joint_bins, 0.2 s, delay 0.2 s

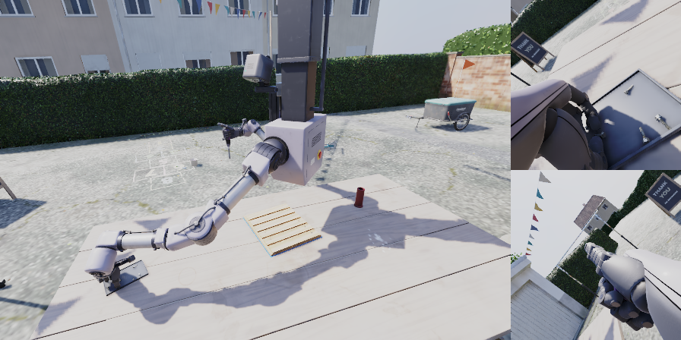R joints 35 29 97 108 -70 42, 568 -180 347, -30 95 3, 95 30 6, 0, tips 65 95 80, 21 35 64, 5 32 59, -11 30 56, -27 40 69. L joints 17 60 55 86 -65 -57, 441 693 0, 1 0 -100, -94 33 -1, 1, tips 16 -35 108, 22 -58 109, 5 -43 74, -11 -40 66, -27 -38 60. Torso joints 349. Base. Camera -372 941 734, 49 -77 -41, -85 -52 -5

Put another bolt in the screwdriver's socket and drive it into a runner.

128 128 128 128 128 128 0 128 128 128 128 128 128 128 128 128 128 128 128 128 128 128 129 128 128 127 128 128 0 129 126 127 128 130 126 128 128 126 128 128 126 128 128 126 128 128 128 128
